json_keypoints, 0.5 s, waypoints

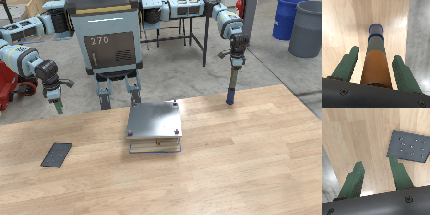R 422 -269 192, 0 0 -100, 100 9 0, 42. L 333 636 180, 0 0 -100, -96 29 0, 56. Base. Camera 1445 56 927, -77 12 -62, 18 98 -4
{"right": {"points": [422.5, -268.7, 311.9, 391.4, -272.0, 191.9, 453.3, -266.4, 191.9]}, "left": {"points": [333.1, 636.1, 299.6, 296.7, 646.9, 179.6, 369.5, 625.2, 179.6]}, "base": [0.0, 0.0, 0.000]}

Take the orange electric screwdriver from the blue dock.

{"right": {"points": [422.5, -268.7, 311.8, 391.5, -271.9, 191.8, 453.3, -266.4, 191.7]}, "left": {"points": [333.0, 636.1, 299.5, 323.1, 639.0, 179.5, 343.1, 633.1, 179.5]}, "base": [0.1, 0.1, 0.000]}
